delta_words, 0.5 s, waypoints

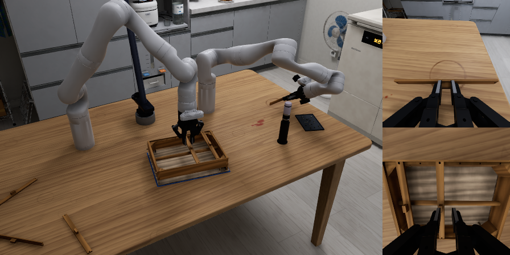R -22 829 1183, 1 100 0, -96 1 -29, 22. L 501 882 1632, -46 59 66, 82 0 57, 17. Camera 955, -1 55 84, 100 1 0

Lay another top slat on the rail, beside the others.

R left 62 up 10 near 60 ccw 1 L left 83 up 65 near 42 tipnear 8 cw 4 tipleft 6 close 17
